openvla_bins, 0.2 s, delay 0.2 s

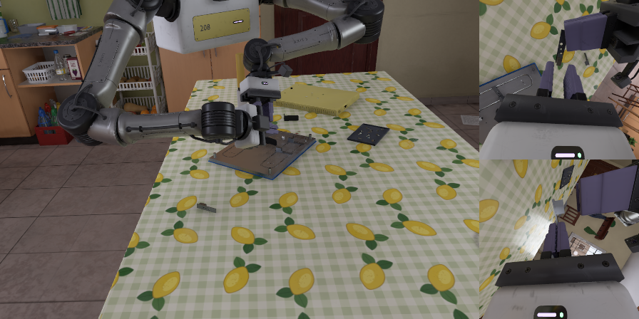R 73 -71 954, 69 6 73, -8 -98 16, 1. L 60 -108 1009, 8 98 -16, -89 0 -45, 21. Base. Camera 571, -6 -88 -47

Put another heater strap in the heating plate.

128 128 128 128 128 128 0 129 130 127 128 128 128 56 128 128 128
